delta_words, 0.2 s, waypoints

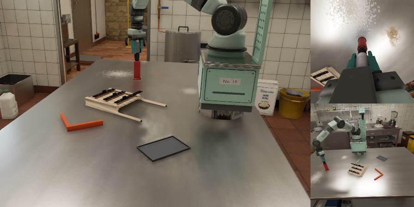R -96 305 1594, 1 100 0, 74 0 67, 34. Camera 469, 1 36 93, 100 -3 0

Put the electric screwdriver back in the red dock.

R down 9 near 1 close 34
